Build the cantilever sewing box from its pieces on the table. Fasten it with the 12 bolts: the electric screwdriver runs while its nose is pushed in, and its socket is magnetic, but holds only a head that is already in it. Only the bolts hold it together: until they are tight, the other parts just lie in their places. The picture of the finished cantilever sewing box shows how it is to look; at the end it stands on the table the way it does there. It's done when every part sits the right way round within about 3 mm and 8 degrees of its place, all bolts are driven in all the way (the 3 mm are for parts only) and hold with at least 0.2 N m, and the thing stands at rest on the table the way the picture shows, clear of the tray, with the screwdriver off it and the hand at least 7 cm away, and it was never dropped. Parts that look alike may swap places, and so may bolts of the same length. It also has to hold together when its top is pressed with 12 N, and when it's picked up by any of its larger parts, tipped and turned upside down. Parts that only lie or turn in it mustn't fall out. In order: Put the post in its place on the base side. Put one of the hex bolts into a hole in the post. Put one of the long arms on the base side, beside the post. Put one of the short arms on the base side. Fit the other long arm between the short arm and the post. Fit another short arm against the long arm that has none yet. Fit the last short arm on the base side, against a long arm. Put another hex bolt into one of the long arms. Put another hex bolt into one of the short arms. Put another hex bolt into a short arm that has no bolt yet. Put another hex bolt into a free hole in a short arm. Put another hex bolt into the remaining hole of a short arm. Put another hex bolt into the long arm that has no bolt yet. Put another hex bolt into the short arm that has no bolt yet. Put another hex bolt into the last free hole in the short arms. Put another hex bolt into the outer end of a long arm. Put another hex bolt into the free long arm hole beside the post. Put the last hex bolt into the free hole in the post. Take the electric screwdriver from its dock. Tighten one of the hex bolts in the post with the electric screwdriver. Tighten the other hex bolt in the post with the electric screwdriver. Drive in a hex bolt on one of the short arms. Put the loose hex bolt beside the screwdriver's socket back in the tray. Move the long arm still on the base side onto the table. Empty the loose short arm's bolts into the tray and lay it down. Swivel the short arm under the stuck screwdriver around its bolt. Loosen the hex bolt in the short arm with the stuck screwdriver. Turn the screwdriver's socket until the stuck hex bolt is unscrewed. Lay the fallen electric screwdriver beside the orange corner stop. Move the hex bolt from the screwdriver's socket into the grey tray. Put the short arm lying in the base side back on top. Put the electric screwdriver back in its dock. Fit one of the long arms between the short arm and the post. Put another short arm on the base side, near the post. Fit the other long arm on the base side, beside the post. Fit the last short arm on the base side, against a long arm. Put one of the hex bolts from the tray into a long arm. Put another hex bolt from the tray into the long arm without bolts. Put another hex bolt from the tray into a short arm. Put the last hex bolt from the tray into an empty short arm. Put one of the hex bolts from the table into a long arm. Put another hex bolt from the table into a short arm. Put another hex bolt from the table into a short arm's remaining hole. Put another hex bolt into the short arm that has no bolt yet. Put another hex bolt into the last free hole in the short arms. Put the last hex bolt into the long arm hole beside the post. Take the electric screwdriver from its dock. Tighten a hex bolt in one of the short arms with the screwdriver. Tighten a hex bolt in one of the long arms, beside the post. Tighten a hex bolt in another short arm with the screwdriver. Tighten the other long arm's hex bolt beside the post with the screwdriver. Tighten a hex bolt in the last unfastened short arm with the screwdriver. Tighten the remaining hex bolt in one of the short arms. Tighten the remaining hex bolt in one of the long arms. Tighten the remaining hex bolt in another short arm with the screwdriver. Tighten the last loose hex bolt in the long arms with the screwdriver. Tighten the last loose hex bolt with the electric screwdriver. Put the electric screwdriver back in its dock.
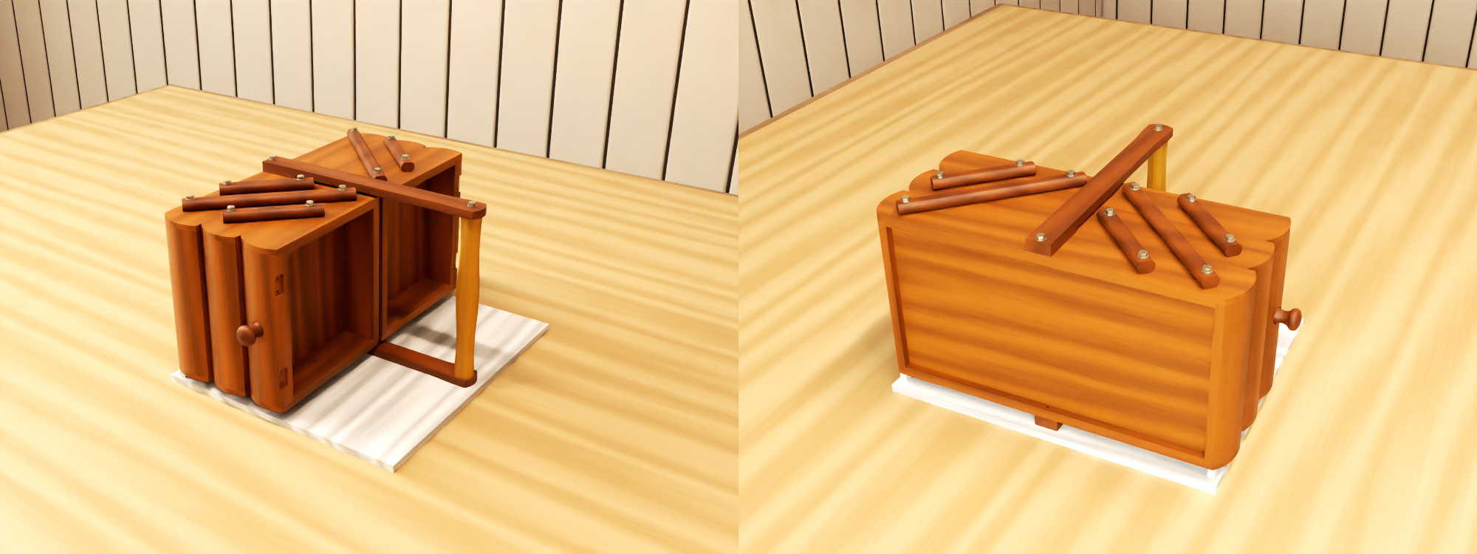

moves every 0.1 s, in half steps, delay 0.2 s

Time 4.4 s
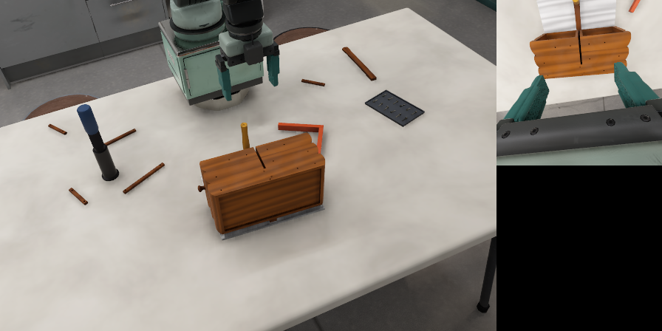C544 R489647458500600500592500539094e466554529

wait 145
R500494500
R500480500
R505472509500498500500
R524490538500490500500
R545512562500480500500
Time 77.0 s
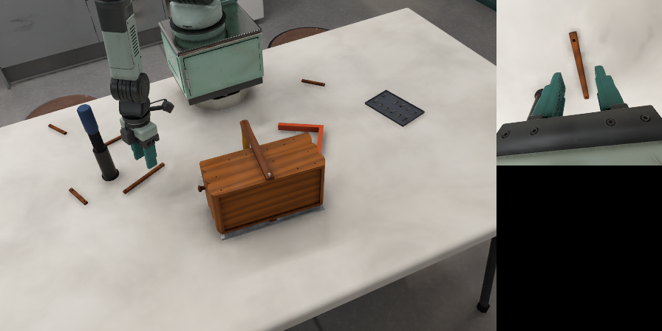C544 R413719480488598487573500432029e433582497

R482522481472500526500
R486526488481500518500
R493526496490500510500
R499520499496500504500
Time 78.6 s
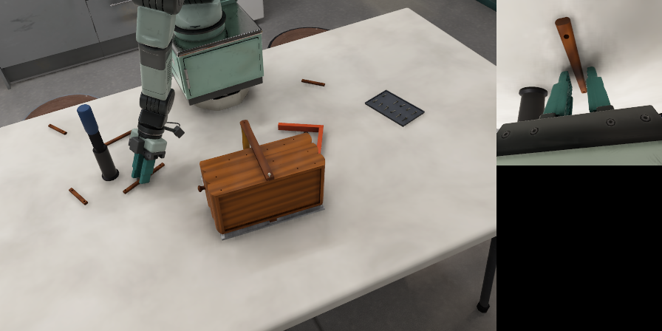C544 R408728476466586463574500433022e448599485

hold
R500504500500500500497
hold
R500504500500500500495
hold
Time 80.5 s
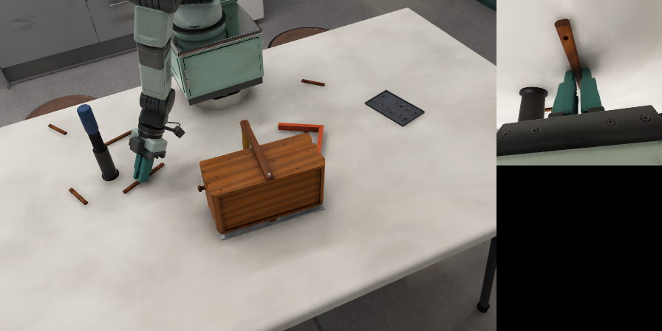C544 R408728476466587463574500433011e446599486

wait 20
R499494499
R499476499
R513454491506504495500
R536440480515510486500
R553432469520514481500
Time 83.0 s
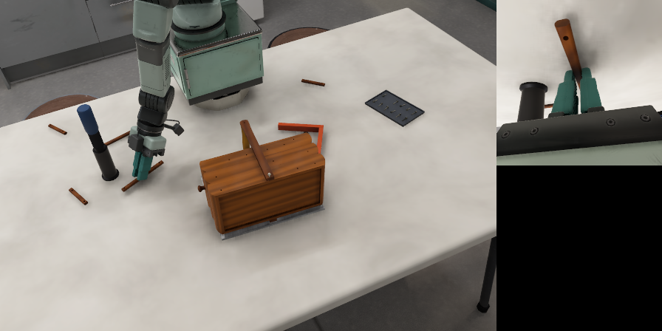C544 R409723475467588465573500432011e446593488

R562432467522516477500
R572430466522518474500
R576432467524518472500
R579432470522516471500
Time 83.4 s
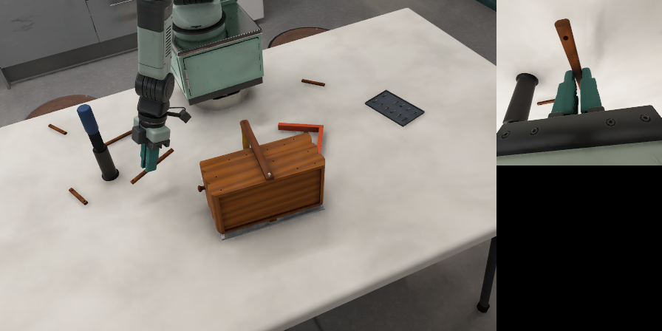C544 R422708468479596482564500424011e452575500

R577432477519516471500
R581428484519518471500
R585426489519518468500
R585428497518518467500
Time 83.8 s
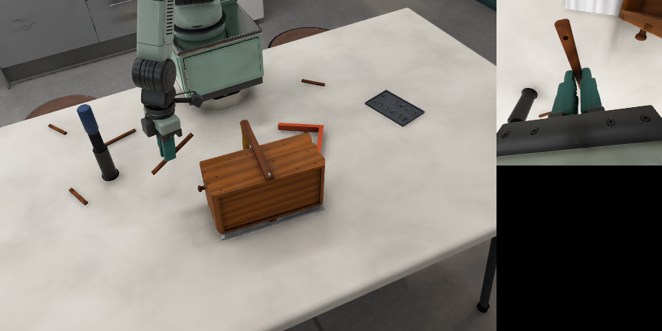C544 R437695464496600497555500417011e453569506

R588428500518518467500
R592432502518520464500
R595438502517520460500
R601446496516522458500
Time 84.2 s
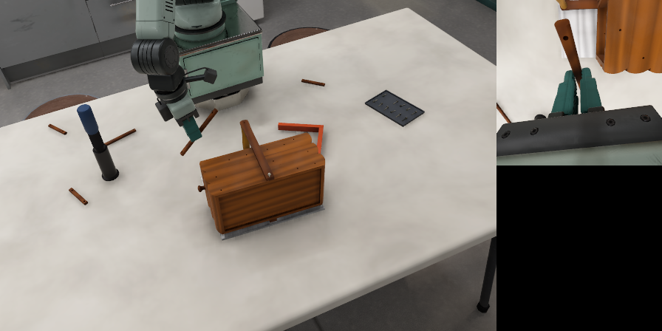C544 R459677463524596511542500409011e452562514

R607458488516524455500
R610472480514524451500
R610486474510526449500
R604502471509526451500
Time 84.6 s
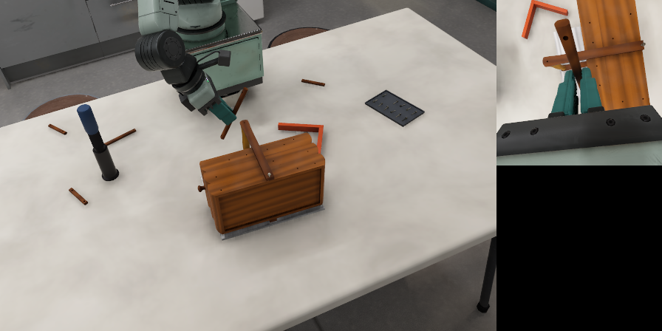C544 R482667461557581515526500403011e449564512

R600516469507524452500
R583526472504520461500
R557534479504516472500
R536536488502512482500
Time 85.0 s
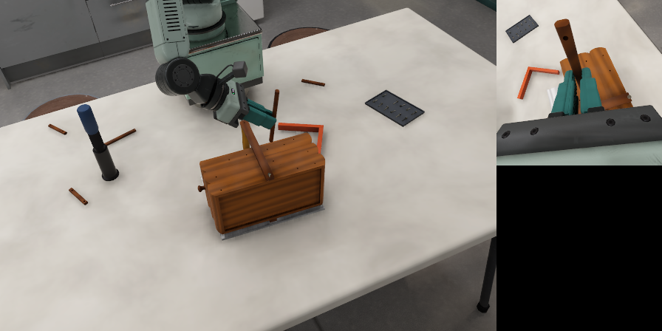C544 R504669456582557508509500400011e446573502

R514532495
R503522497
R500512500
R500504500
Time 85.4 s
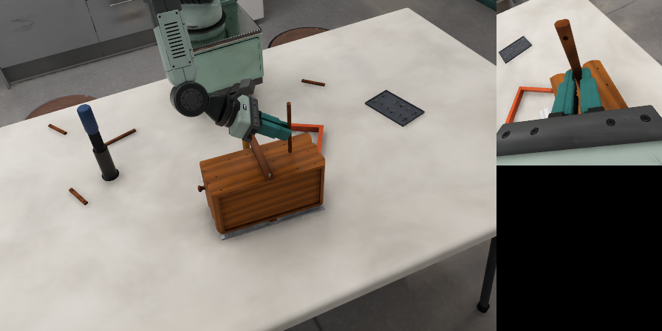C544 R508675454587550504504500400011e444579497

hold
hold
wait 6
R500504500
R501508501
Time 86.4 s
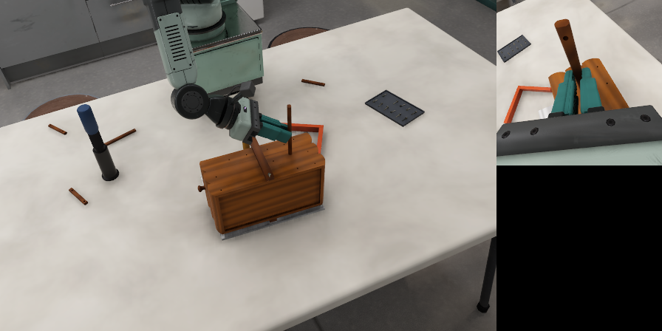C544 R508676454586550504504500400011e445580497

R501508501
R500506500
R500504500
R500504500
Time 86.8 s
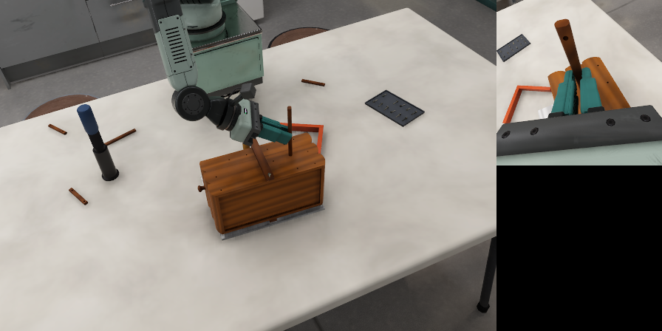C544 R509677454586550504504500400011e444581496

R500500500
hold
hold
hold
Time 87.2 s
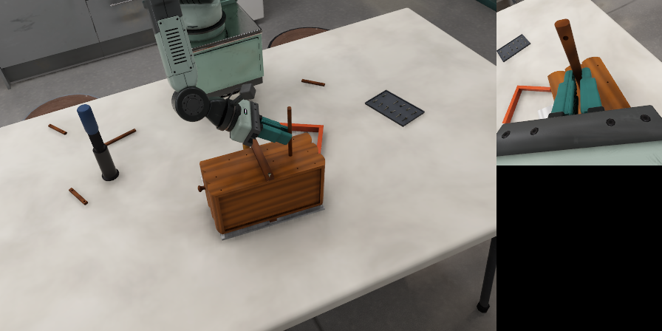C544 R509677454586550504504500400011e444581496

hold
hold
R500500500500500500514
hold
hold
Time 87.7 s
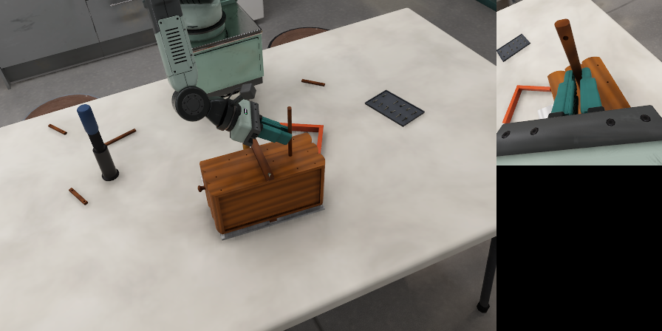C544 R509677454586550504504500400011e444581496

hold
hold
hold
R500500500500500503500
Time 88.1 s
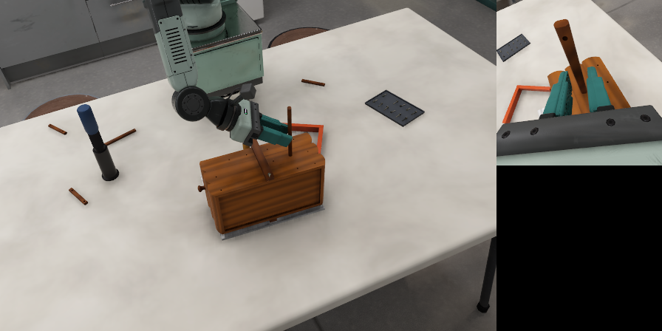C544 R509677454586550504504500400025e444581496

R500498500501500513500
R501498501501500527500
R503498500498500545500
R503498500498500559500
R503496500498500568500
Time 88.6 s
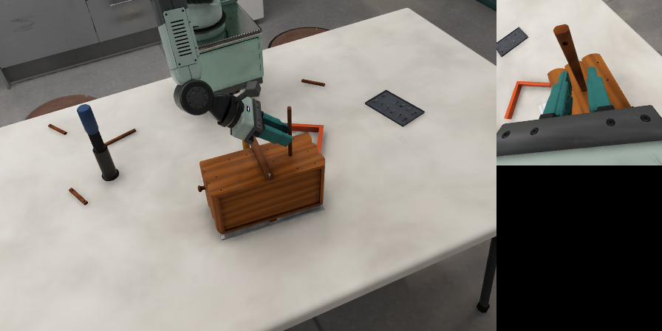C544 R509677454578562504504501400025e453574501

R503496500496500572500
R503498500496500575500
R501498499497500576500
R500500497497500576500
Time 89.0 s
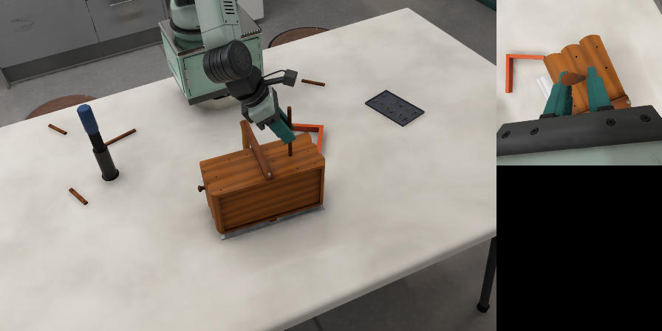C544 R509677455538593502504501400025e477567514

R501500499497500576500
R501500499496500575500
R501502499496500575500
R501504501496500575500
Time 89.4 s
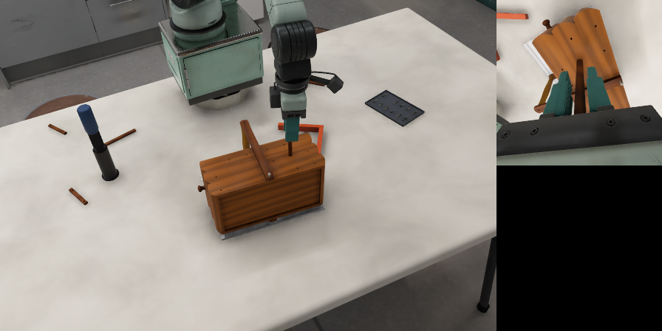C544 R510676454483599500504501400025e503577521

R501504501498500568500
R501504501498500557500
R501504501500500547500
R501504501500500533500
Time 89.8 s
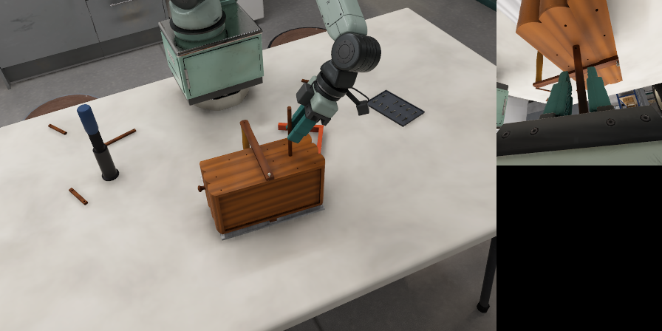C544 R510677454437578497504500400025e521598524

R500504500501500521494
R499502501500500511500
hold
hold
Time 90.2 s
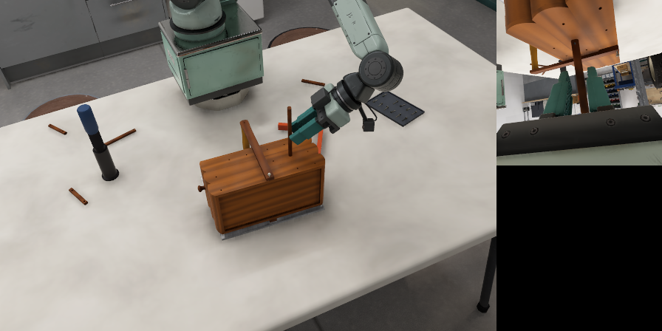C544 R511677454422562497504500400019e525607524

R500502500500500500497
hold
R500500500500500500497
hold
